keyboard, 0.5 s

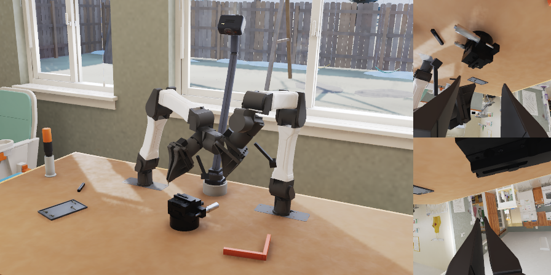R -113 563 1415, -68 49 -55, 64 4 -76, 8. L 83 503 1343, -58 79 19, -30 0 -95, 64. Camera 728, 1 28 96, 100 -2 0

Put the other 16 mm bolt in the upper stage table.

R> d77 f22 s4 k6 q10 j5 x4
